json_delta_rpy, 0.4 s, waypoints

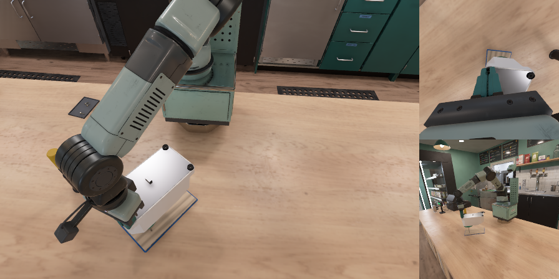R 537 -98 215, 0 0 -100, -34 -94 0, 6. Camera 726 97 756, -62 -5 -78, -8 100 1

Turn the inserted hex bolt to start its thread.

{"arm": {"position": {"x": 0.3, "y": 1.2, "z": 2.0}, "rotation": {"roll": 0.3, "pitch": 0.0, "yaw": 0.5}, "grip": 0.05}}
